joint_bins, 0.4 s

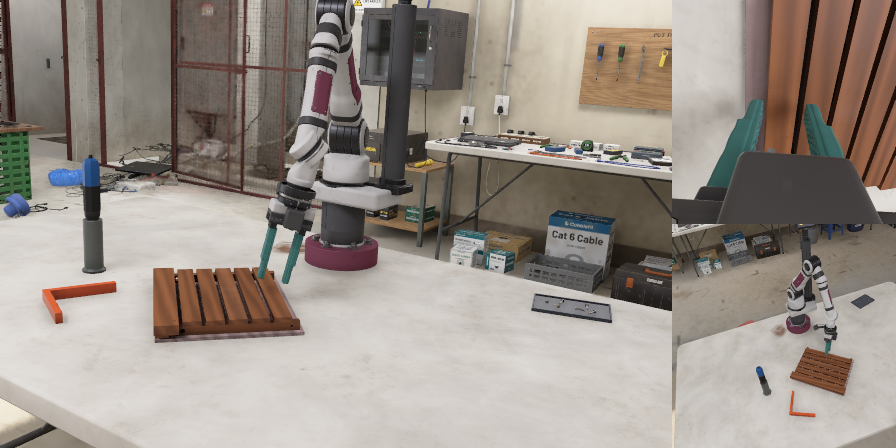R joints -20 28 128 -42 24 -1, 334 67 60, 18 -15 -97, 72 -65 24, 37. Camera 1323 849 468, -81 -53 -24, -56 83 5

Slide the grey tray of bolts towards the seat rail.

117 113 127 147 145 115 37
